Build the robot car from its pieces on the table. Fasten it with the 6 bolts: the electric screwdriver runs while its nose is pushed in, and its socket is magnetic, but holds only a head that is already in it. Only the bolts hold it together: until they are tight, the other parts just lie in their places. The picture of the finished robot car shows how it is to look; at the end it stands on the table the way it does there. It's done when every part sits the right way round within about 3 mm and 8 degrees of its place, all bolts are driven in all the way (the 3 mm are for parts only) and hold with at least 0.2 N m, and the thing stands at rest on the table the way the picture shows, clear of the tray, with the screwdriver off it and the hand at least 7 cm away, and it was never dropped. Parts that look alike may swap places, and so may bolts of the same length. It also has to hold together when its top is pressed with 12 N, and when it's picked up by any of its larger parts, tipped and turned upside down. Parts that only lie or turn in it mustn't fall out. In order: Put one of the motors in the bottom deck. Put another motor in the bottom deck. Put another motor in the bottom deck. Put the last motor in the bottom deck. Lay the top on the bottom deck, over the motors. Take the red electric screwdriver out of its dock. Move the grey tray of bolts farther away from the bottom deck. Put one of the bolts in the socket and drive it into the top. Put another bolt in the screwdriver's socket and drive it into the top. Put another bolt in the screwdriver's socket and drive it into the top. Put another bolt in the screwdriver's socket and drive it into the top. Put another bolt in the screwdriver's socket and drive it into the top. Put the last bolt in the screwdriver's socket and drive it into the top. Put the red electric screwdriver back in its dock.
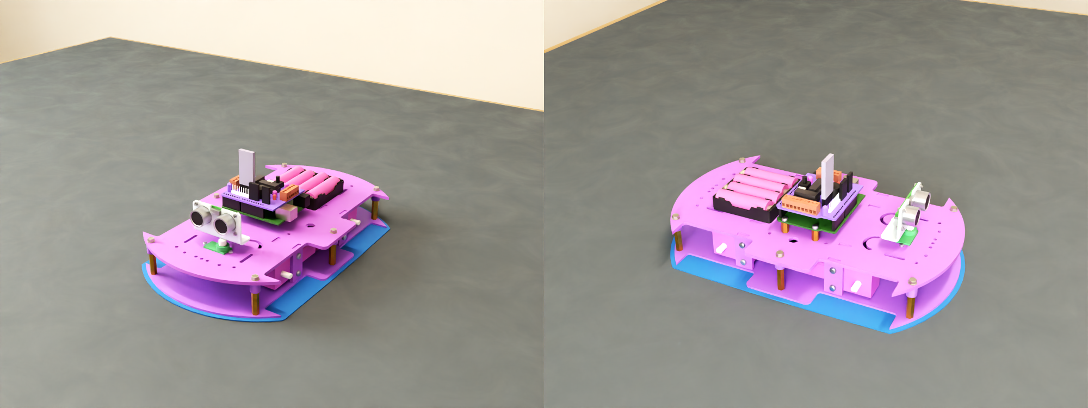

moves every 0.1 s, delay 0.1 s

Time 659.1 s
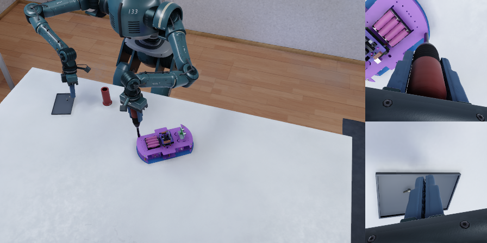C548 R364830596501595469546472416001e319758669 L452800534504600499416504554036e507777575

R519493480479474506500 L500503500
R520494481479474506500 L500498500e503494499
R520493481479475505500 L500492500e504487498
R520492481479475505500 L500487500e504483497
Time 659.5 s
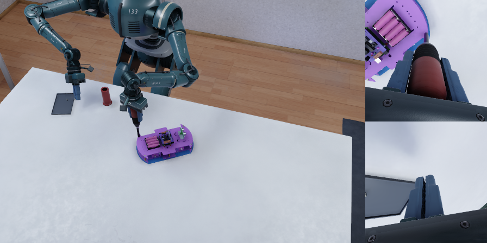C548 R373827587510582444575457451001e318761671 L452799534504600499416504554036e508776574

R520492482479475506500 L498479502e502480496
R520493483479475506500 L490473508e497477495
R521492483479475505500 L480471514e491474494
R521492484480475505500 L468474520e485473493
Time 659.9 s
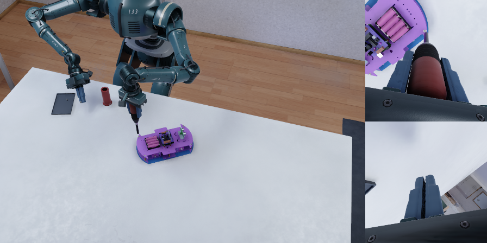C548 R382823579528564428590456495001e318765672 L451792535504600499416504554036e508768573

R521492485479475505500 L460479525e480472493
R521492486479475505500 L457483527e478471495
R521492487479475506500 L458483527501500501500e477469496
R521493488479475506500 L459485527e475469498
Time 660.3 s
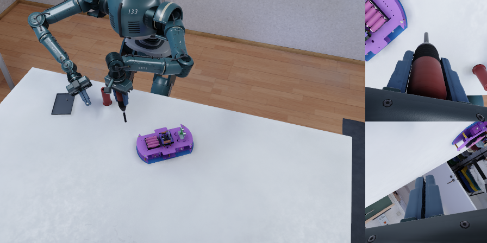C548 R391820573551545427586468541001e320772670 L435783545504600499416504554036e500756570

R520495489480476505500 L458486527e473468501
R517495490483478504500 L458485527e469472503
R514494491485482504500 L460483527
R510496494490488503500 L464485525e468484504
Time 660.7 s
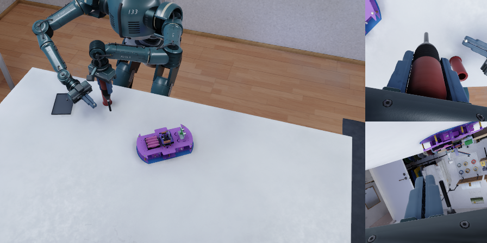C548 R400817568572530438567491574001e325780665 L418777557504600500416503554036e489743571

R506499497494493502500 L468489522e473482506
R503499499497496501500 L476497516
R501500500499499500500 L485507511
L493511504
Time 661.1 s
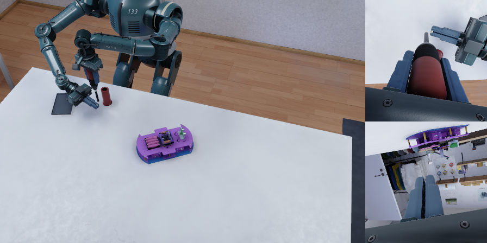C548 R403816567579527445557502582001e329781661 L405773566503600500416503554036e477737573

L498510502
L500506501
L500502500
hold
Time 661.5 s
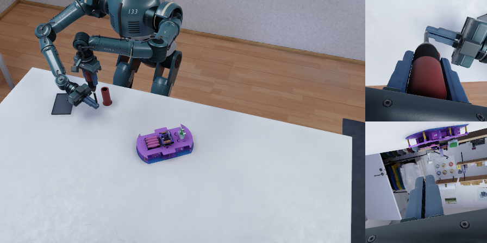C548 R403816566579526444557502582001e328781661 L403778567503600500416503554036e476740572

hold
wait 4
Le498510498
Le495519497
Le494523498
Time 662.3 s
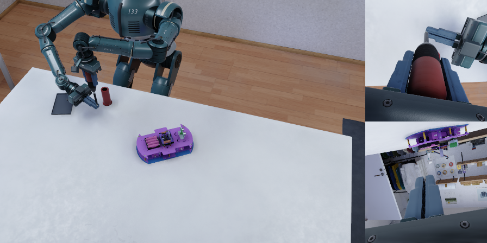C548 R403816566579526444557502582001e329781661 L403777567503600500416503554036e476741572

Le493523499
Le493520500
Re500497499
Le498504500
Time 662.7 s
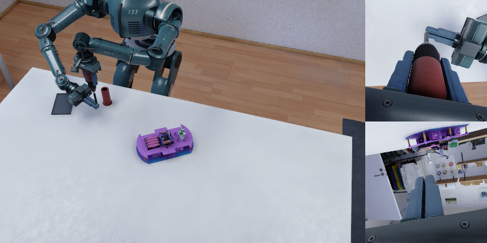C548 R403816566579526444557502582001e328782661 L403777567503600500416503554036e473750572

R500498500
hold
hold
hold
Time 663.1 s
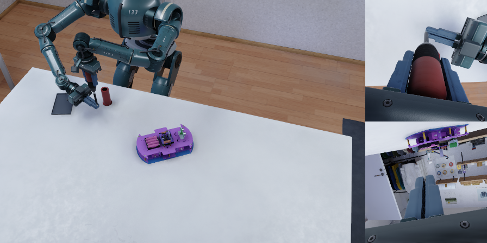C548 R403816566579526444557502582001e328781661 L403777567503600500416503554036e472752572

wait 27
L500502500
L501505500
L501505500
L500502500500501500500
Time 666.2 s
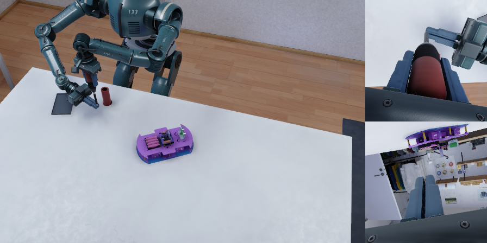C548 R403816566579526444557502582001e328781661 L403779567503600500416503554036e473753571

L499500501500507500500
L499501501500514500500
L500501501500518500500
L500500501500519500500
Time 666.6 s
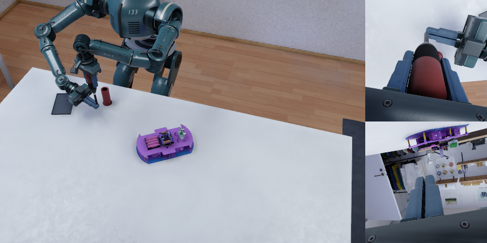C548 R403816567579527444557502582001e328781661 L403780567503600499422503562036e473753571

L501500501500519500500
L501500500501519500500
L501500499501519500500
L501501498500517500500
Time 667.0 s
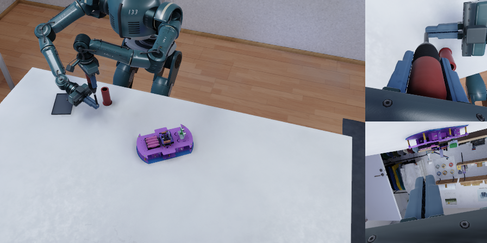C548 R403816567579527445557502582001e328781661 L403780567503600498442503582036e473753571

L500501499500505500500
L499500499500491500500
L498500500500483500500
L498500501499481500500
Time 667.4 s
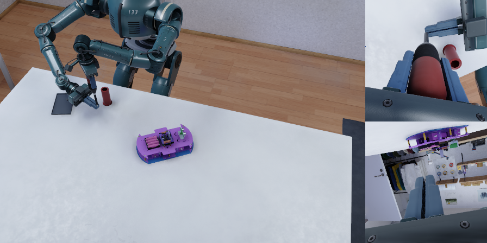C548 R403816566579527444557502582001e328781661 L403780567503600499449502586036e473753571

L499500502499480500500
L501500502500480501500
L501500501500481501500
L501500500501481501500
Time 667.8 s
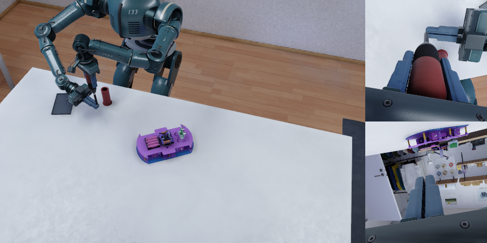C548 R403816567579527445557502582001e328781661 L403780567504600499427503568036e472753572

L500500500501481500500
L500500500500481500500
L500500500500482500500
L500500500500482500500
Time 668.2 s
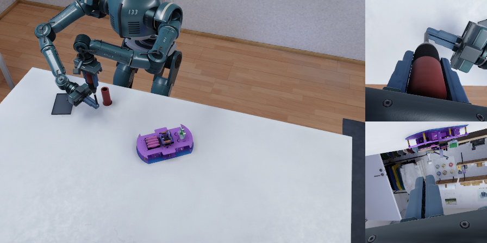C548 R403816566579527445557502582001e328781661 L403780567503600500409503542036e472754571

L500500500500481500500
L499499501500481500500
L500499501500481500500
L500499501500482500500
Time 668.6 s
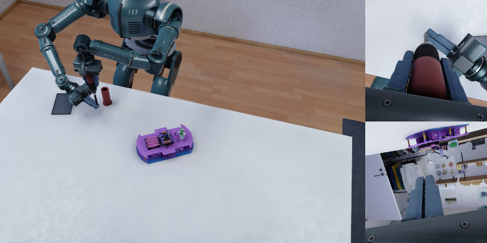C548 R403816566579526444557502582001e328781661 L403780567503600501402503519036e472755571

L500500500500488501500
hold
L500499500
hold
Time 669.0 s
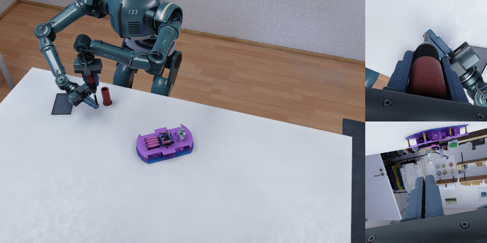C548 R403816566579527444557502582001e328781661 L403780567502600501400502501036e473755571

Le493515502
Re501500500
Le497507501
hold
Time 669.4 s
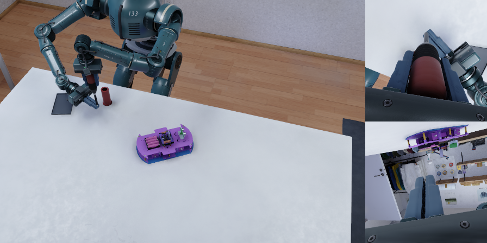C548 R403816567579527445557502582001e328782661 L403780567503600501400503502036e471759572

hold
hold
hold
hold
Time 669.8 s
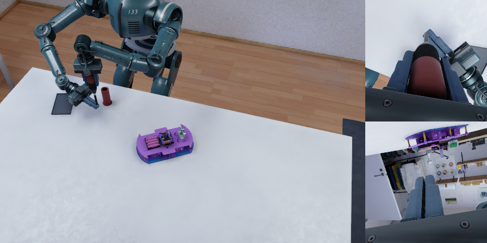C548 R403816566579526444557502582001e328781661 L403780567502600501400502502036e471759572

hold
R500500500500500500514
R500500500500500500510
Le502495499
L500498500
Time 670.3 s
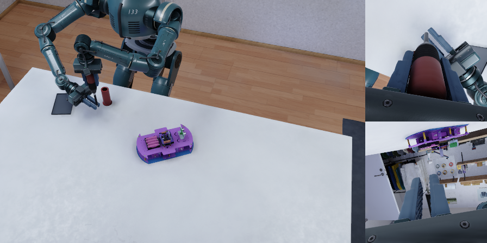C548 R403816566579526444557502582011e328781661 L403780567502600501400502502036e471759572

hold
hold
L501497500e502493499
L501496500
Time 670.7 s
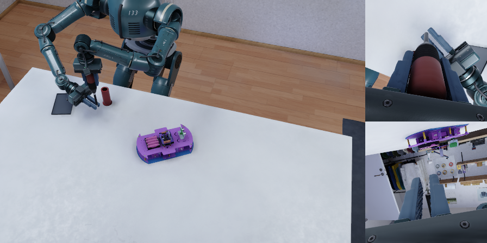C548 R403816566579527444557502582011e328781661 L403779567502600501400502502036e472757572

L500493500e502488500
L500493501
L500491500e501488500
hold
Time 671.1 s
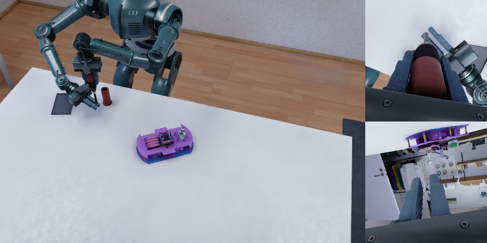C548 R403816566579526444557502582011e328782661 L403777567502600501400502502036e472754572

hold
hold
hold
L500498501
hold
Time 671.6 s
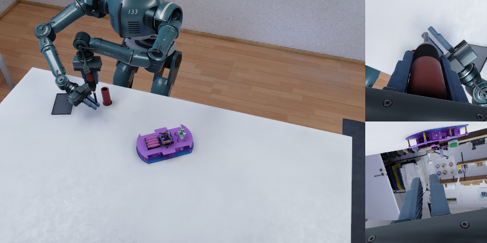C548 R403816566579527444557502582011e328781661 L403777567502600501400502502036e473752571

hold
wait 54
R495499504 L504496498500501500500e504495499
R486497510501500501500 L512492494500502500500e512488498
R477498516504501505500 L523491487500504500500e525482498
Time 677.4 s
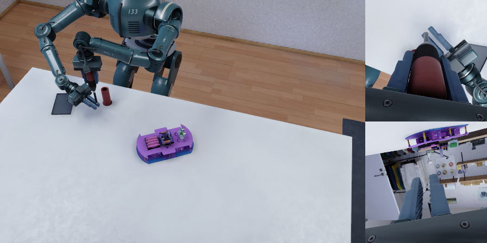C548 R401815567579527445557502582011e327779663 L404776567502600501400502503036e475750571

R472504519510503510500 L534495479500506499500e536480498
R470507520516506515500 L542496473500507500500e543478500
R469511521520507519500 L545498471500508500500e543483502
R468515522522508521500 L546500471500508500500
